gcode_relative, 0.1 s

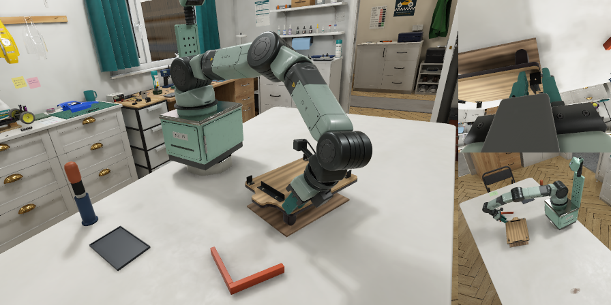R 479 -227 105, -51 19 -84, -35 -94 0, 28. Camera 717 -763 517, -57 71 -41, 80 59 -8

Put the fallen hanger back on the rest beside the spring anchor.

G91 G1 X-0.1 Y0.0 Z6.1
